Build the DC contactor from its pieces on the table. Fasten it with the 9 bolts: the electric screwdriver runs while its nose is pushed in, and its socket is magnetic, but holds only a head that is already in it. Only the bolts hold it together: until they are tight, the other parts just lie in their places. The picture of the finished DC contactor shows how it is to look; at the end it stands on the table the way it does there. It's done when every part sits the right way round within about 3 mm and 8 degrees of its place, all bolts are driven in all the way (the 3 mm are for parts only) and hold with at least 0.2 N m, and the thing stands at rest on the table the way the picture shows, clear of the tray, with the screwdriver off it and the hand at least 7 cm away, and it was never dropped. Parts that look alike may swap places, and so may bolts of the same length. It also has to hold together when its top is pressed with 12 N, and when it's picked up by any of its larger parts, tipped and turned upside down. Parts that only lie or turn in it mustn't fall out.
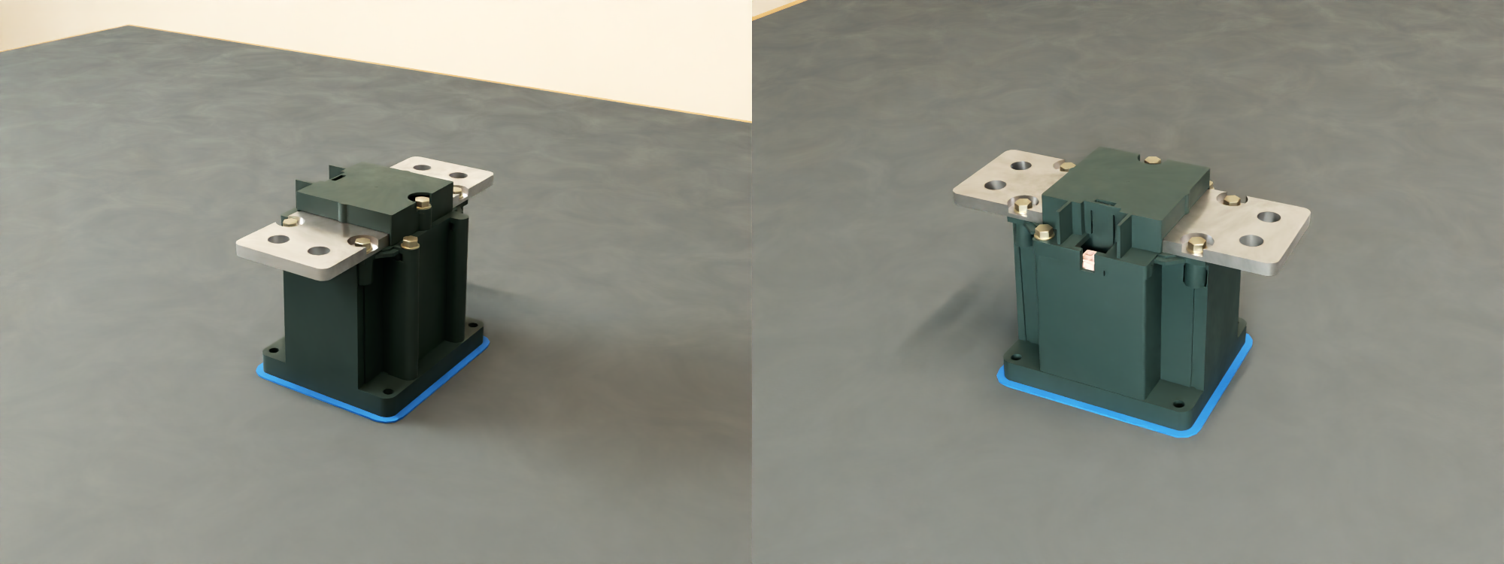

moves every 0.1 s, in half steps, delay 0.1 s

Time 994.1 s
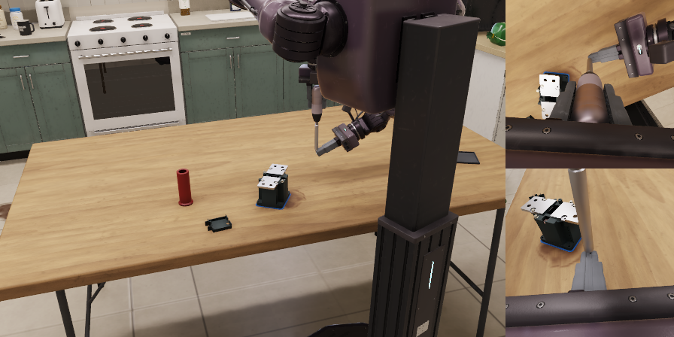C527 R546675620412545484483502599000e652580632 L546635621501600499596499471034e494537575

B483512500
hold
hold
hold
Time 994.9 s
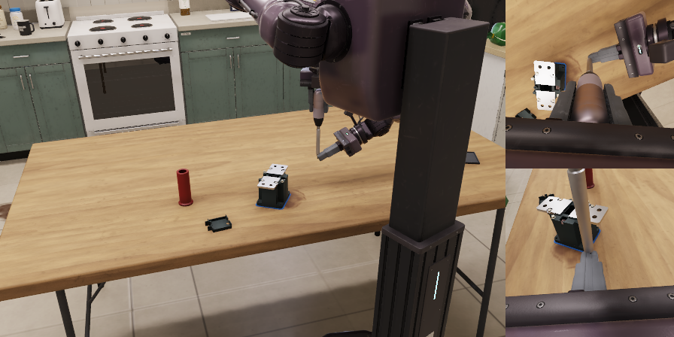C527 R547675612412545484483501599000e652580623 L546635613501600500596499471034e494537565

hold
hold
hold
R501496494 L499496496
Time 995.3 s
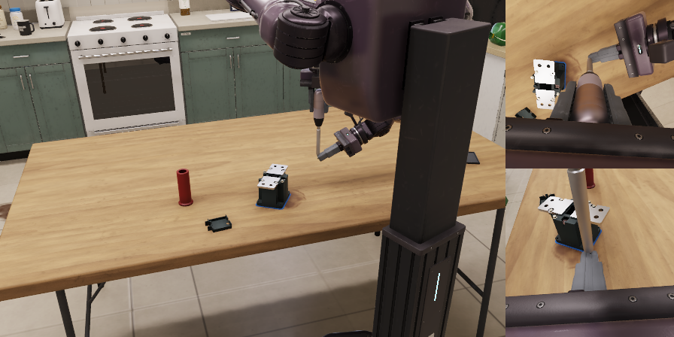C527 R547675612412546484483501599000e652580623 L546635613501600500596499471034e495538565

hold
hold
hold
hold
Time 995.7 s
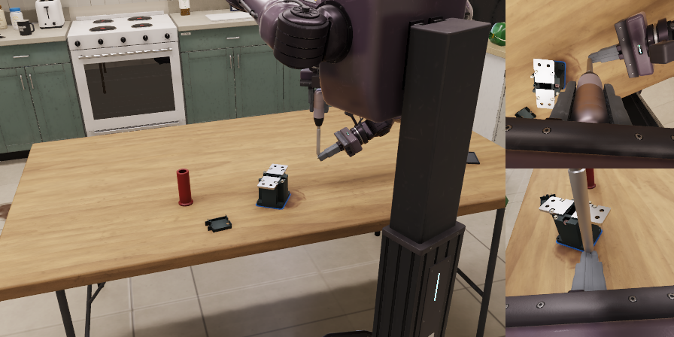C527 R547674612412546484483501599000e652580623 L546634612501600500596499471034e495537565

hold
hold
hold
hold
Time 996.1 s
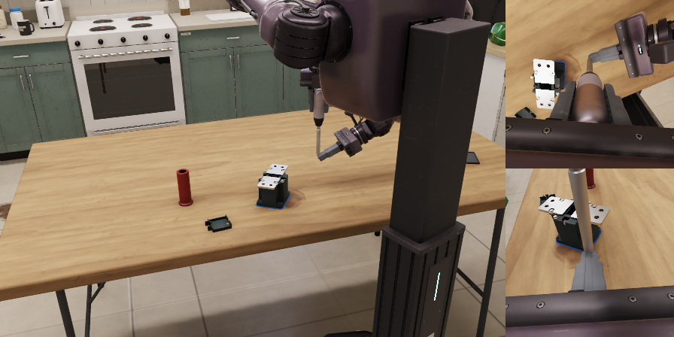C527 R547674612412545484483501599000e652580623 L546635612501600500596499471034e495538565

hold
hold
hold
hold
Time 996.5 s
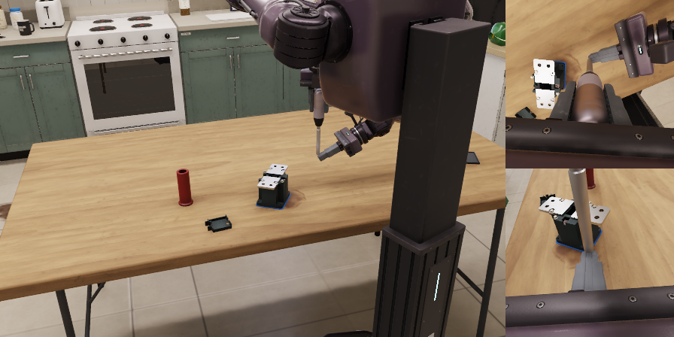C527 R547674612412545484483501599000e652580623 L546634612500600500596500471034e495537565

hold
R499500498499502498514 L495496493
R499502496492504496511 L489496491
R499504496483510490500 L475494481
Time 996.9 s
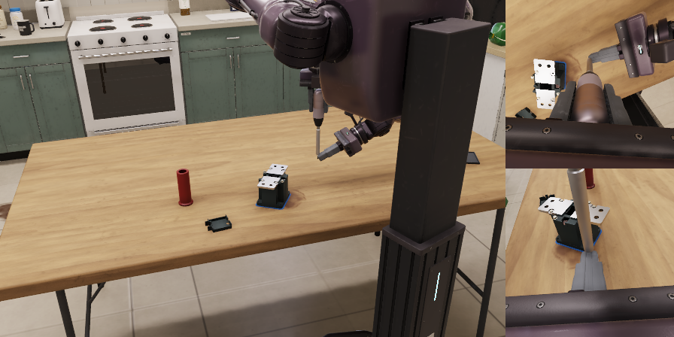C527 R547674612412546485484503599000e652580623 L546634612501600501596499471034e494537565

R499504496474518487500 L458490471
R499504496465526481500 L446486462
R499506491454532476500 L435482453
R499508491447538473500 L426480447e438480450
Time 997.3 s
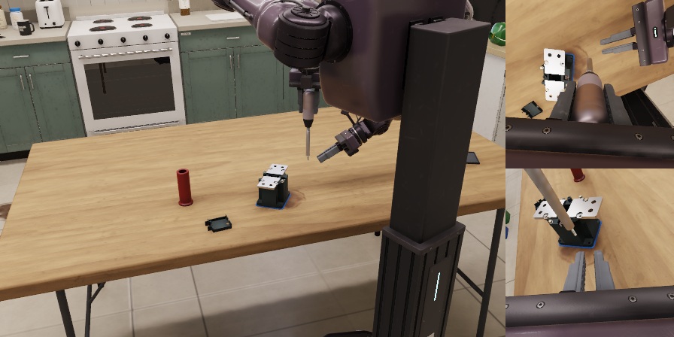C527 R547676611416553486502527596011e653580622 L536633606501600501596500471034e486536560

R498510494446542472500 L422482447
R500510493447546469500 L421482450
R499510491448548471500 L421482450
R499508491449550472500 L421480450e452484431
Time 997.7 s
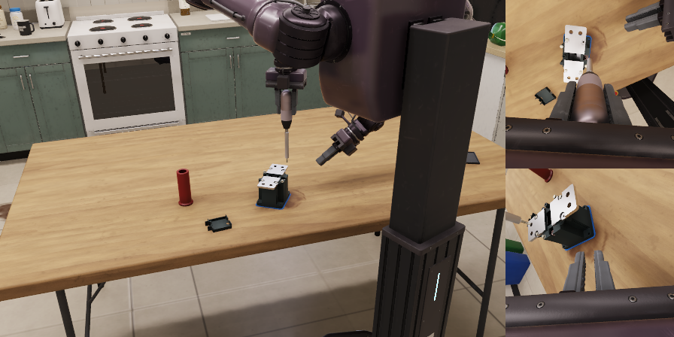C527 R546678610425565488540559570011e653580622 L518629595501600501596499471034e471533548

R501508492451552471500 L425482448
R501506492453552472500 L432482452
R500506490454556473500e481504508 L439482457
R499508491457558474500 L452484466
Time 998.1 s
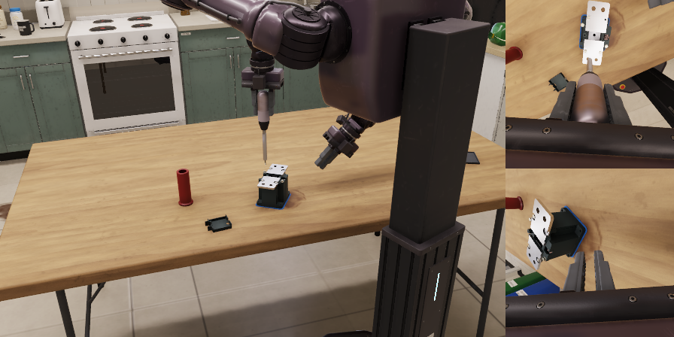C527 R546680609435576490572565523011e651581623 L502626585501600501596499471034e460530531

R500508493459560473500 L466490475
R501508492462562473500 L479494483
R501508492463562475500 L488496489e498494490
R503510493466564475500 L495496493
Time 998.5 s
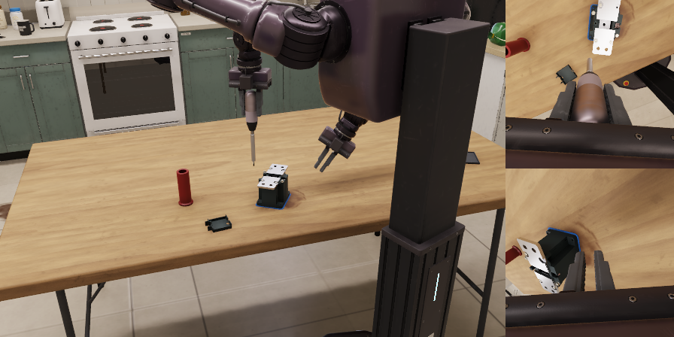C527 R546682607447585492582548467011e648583624 L494624581501600500596499471034e456530523

R504508495468566476500
R503508493471566476500
R503508493474568477500
R500508493476570476500
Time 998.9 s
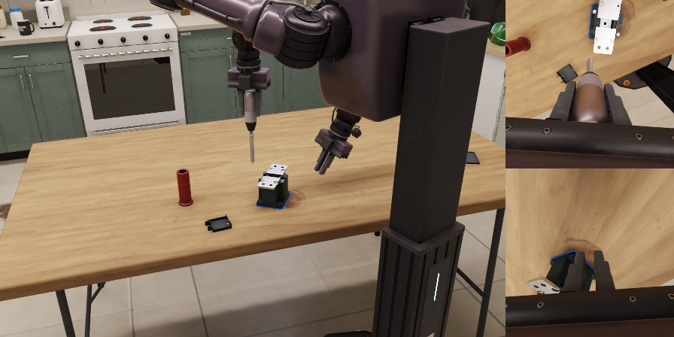C527 R546685606460592495559521422011e643587624 L494624580501600500596500471034e456529522

R499508491478570476500e460526501
R499506491481572479500
R500506493483574480500
R504508492485572479500
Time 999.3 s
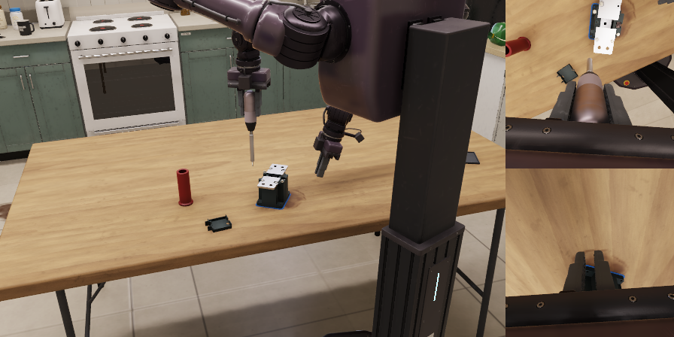C527 R546687605474596497510500401011e636593623 L494624580501600500596500471034e456529522

R504508492488570479500
R503506493492570481500e455526492 L500498497
R503506493495570482500
R501506494497568482500
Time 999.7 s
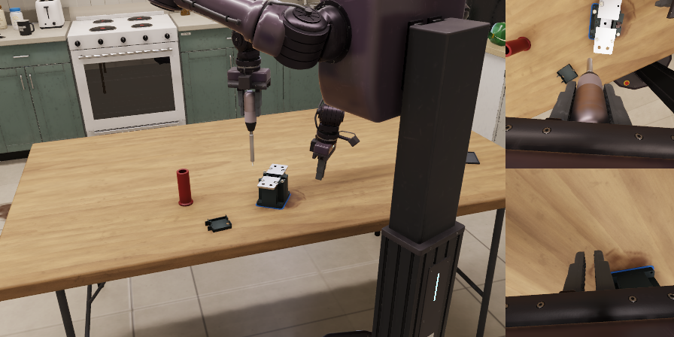C527 R547688604488599499457494410011e628600621 L494624580501600500596500471034e456529522

R503506493500566483500
R504508495501564484500
R502512496502560486500
R502516496502550489500
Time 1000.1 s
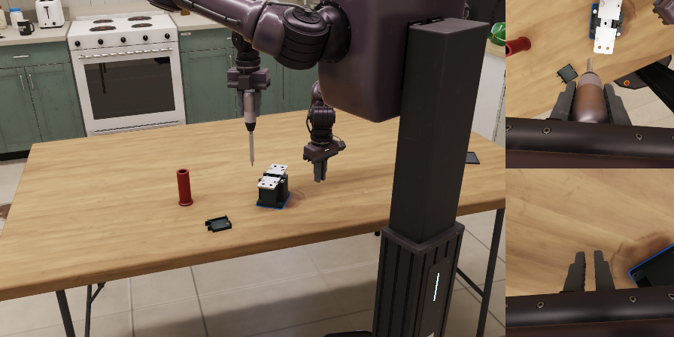C527 R547690603501600502418502442011e619606617 L494624580501600500596500471034e456529522

R501520494501540492500
R503524493503528493500
R504526495502514496500
R503522498502506499500
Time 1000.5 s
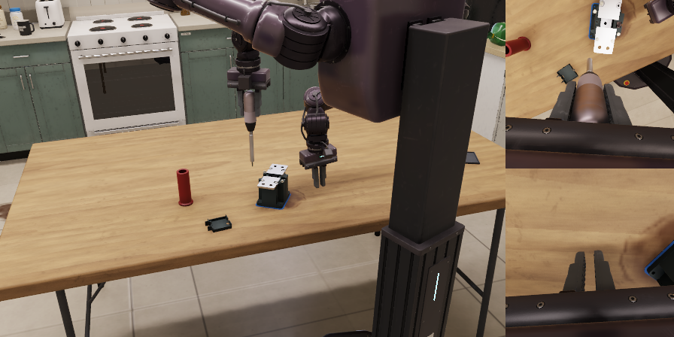C527 R547695602508600502406508466011e613609614 L494624580501600500596500471034e456529522

R500514497
R499508496
hold
R502500499
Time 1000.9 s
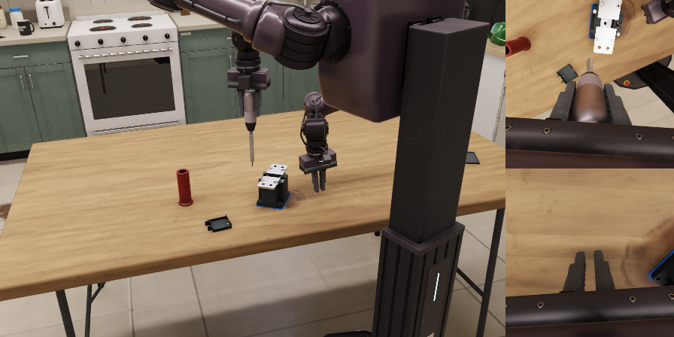C527 R547699602508600502406509468011e613610612 L494624580501600500596500471034e456529522

hold
hold
hold
hold
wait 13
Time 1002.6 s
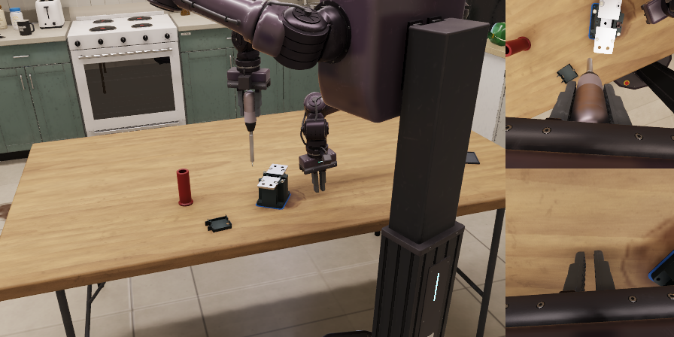C527 R547699602508600502406508467011e613610612 L494624580501600500596500471034e456529522

hold
hold
hold
hold
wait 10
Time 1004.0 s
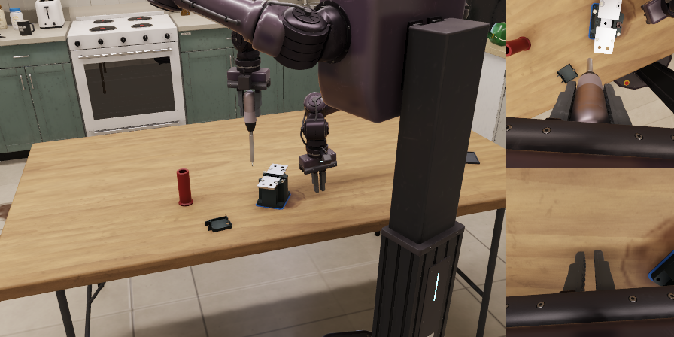C527 R547699602508600502406508467011e613610612 L494624580501600500596500471034e456529522

hold
hold
hold
hold
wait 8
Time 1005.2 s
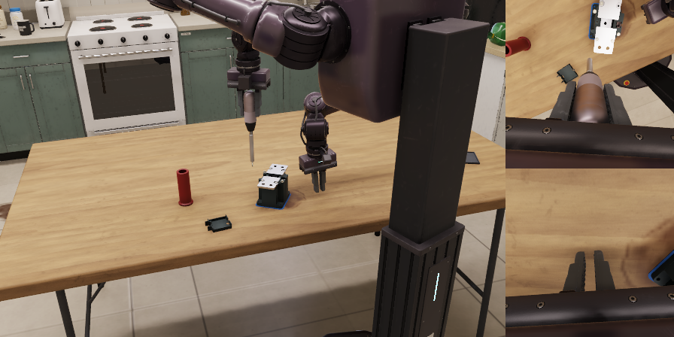C527 R547699602508600502406508467011e613610612 L494624580501600500596500471034e456529522

hold
hold
hold
hold
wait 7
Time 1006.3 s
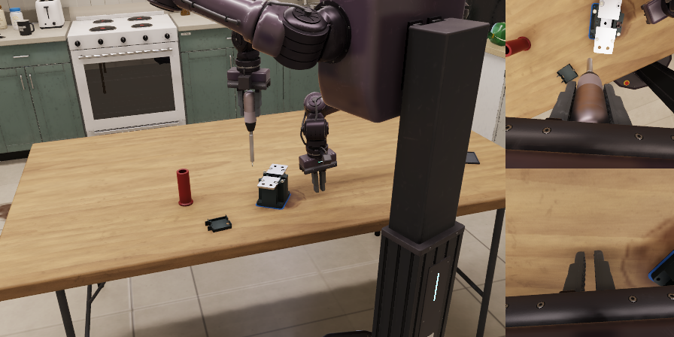C527 R547699602508600502406508467011e613610612 L494624580501600500596500471034e456529522

hold
hold
hold
hold
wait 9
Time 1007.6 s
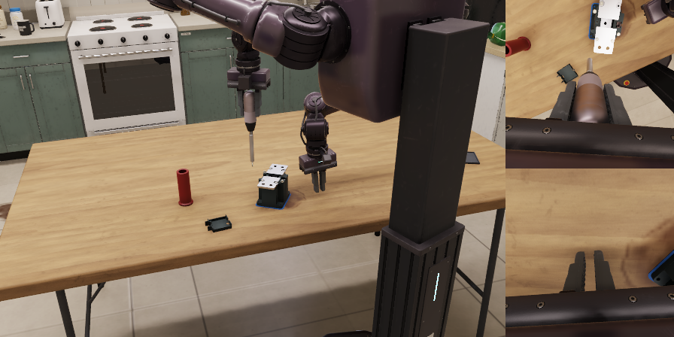C527 R547699602508600502406508467011e613610612 L494624580501600500596500471034e456529522

hold
hold
hold
hold
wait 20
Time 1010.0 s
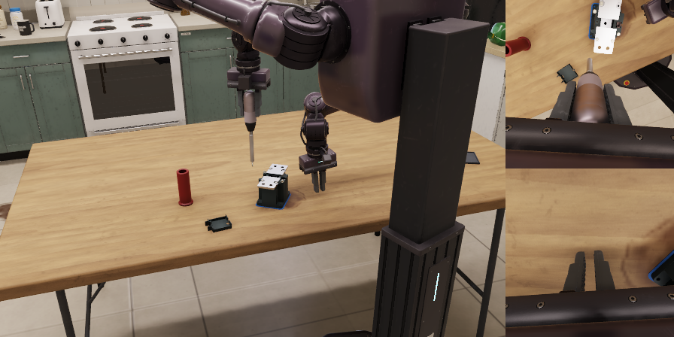C527 R547699602508600502406508467011e613610612 L494624580501600500596500471034e456529522

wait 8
R502498499500498500500
R502498499500490500500
R500498497498480501500
R502496496497464500500e493488515
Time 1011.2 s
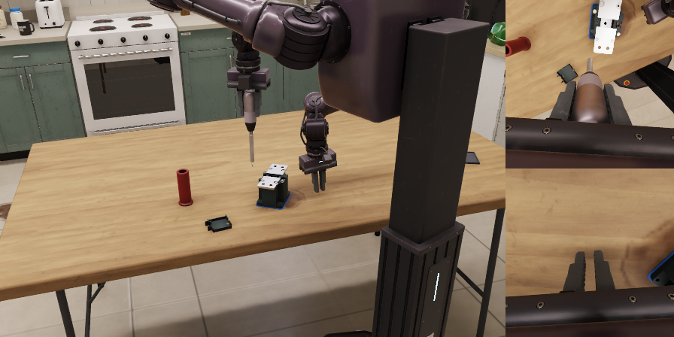C527 R547699602508600502407509464011e613610613 L494624580501600500596500471034e456529522

R503494498496448498500
R503494498494432499500
R504496495493422500500
R505496494493418500500
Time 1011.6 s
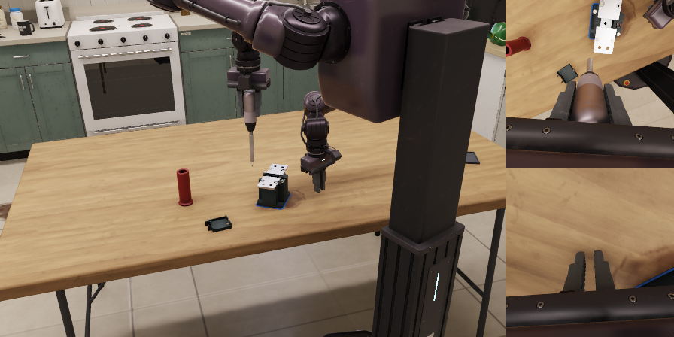C527 R547698601508600502427507432011e612607616 L494624580501600500596500471034e456529522

R505494494494414499500
R505494494494414499500e487476519
R505494494494414499500
R504494495494414499500
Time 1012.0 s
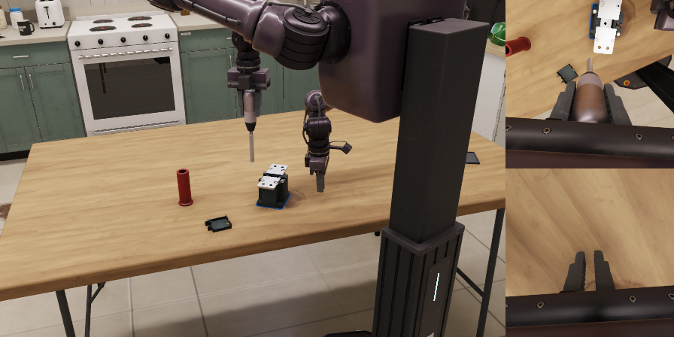C527 R548697600507600502484503401011e611603620 L494624580501600500596500471034e456529522

R505494494494414499500
R505494494494414499500
R505494494494414499500
R505494494496414501500
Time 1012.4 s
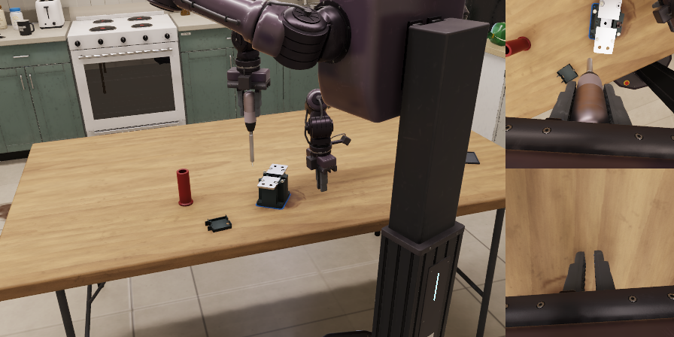C527 R549696599506600502548498413011e609599623 L494624580501600500596499471034e456529522

R505494497496414501500e487474516
R505494497496414501500
R504494495496414501500
R505494494496414501500
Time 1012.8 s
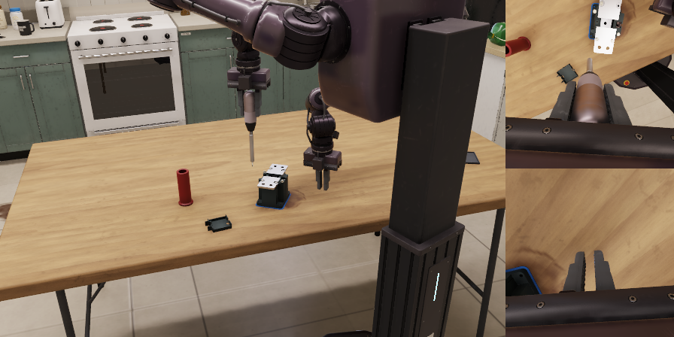C527 R549695598505600502592496461011e607594626 L494624580501600500596500471034e456529522

R505492494496414501500
R505494497497414500500
R504494495497414500500e479472512
R504494492497414500500
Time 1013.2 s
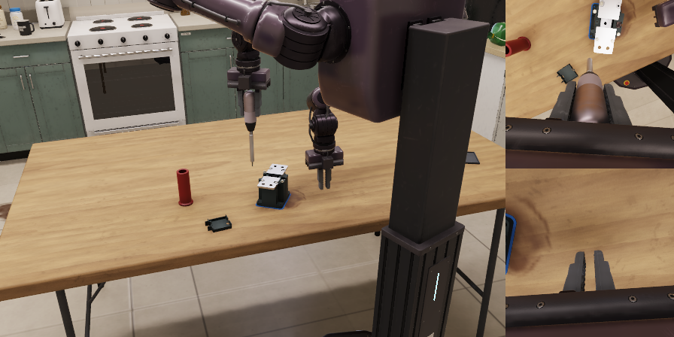C527 R550694597504600501596496527011e605589629 L494624580501600500596500471034e456529522

R504494492497414502500
R505496494497414502500
R505496494498414501500
R503494493498414501500
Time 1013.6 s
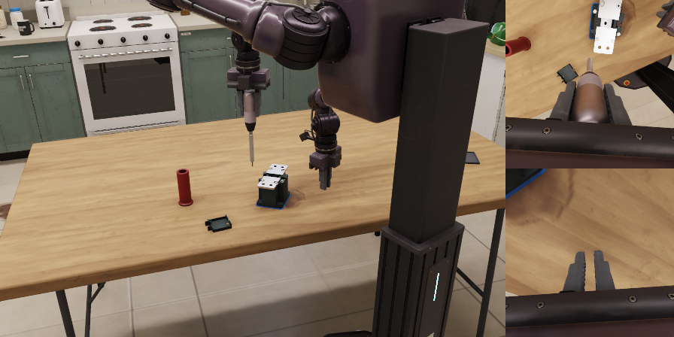C527 R551693596502600501559498581011e602583631 L494624580501600500596499471034e456529522

R504494495498414501500e475470506
R505494494498414501500
R505494494498416501500
R505498494498420501500e490488500
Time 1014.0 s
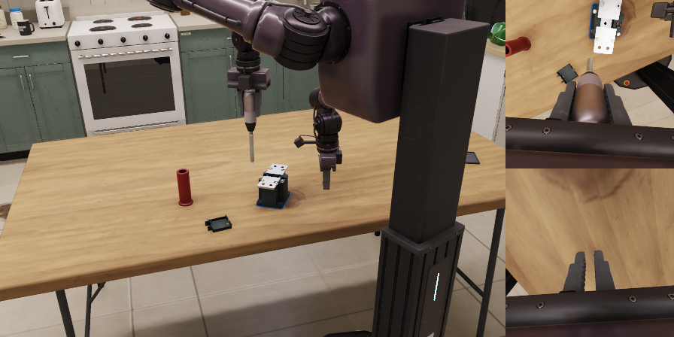C527 R552692595501600501497499600011e597577633 L494624580501600500596500471034e456529522

R505504494500428500500e496500498
R504514495500442500500e502512496
R503520498498458501500e507522495
R504524499500476500500
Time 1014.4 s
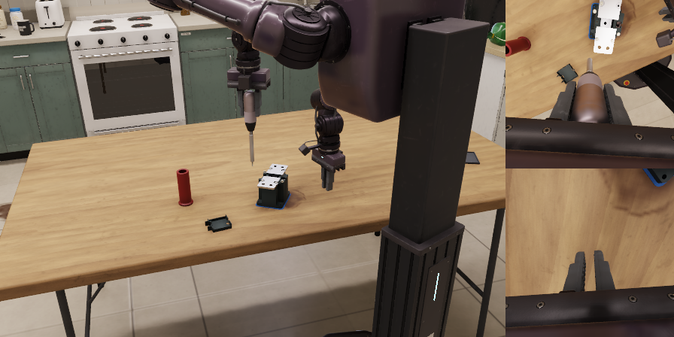C527 R552693594500600500445500584011e596576632 L494624580501600500596499471034e456529522

R503522498500488500500
R500516497
R500510497
hold
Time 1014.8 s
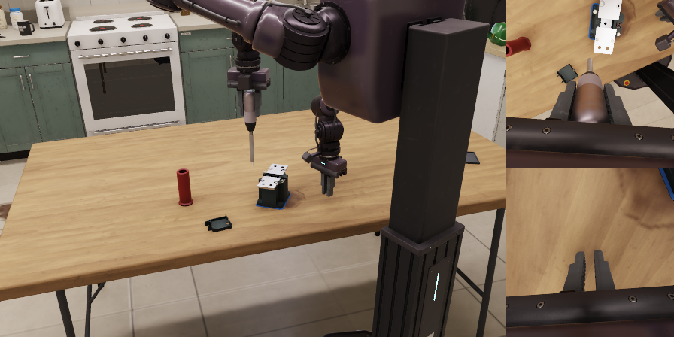C527 R552698594500600500435500576011e595580631 L494624580501600500596500471034e456529521

R502500499
hold
hold
hold
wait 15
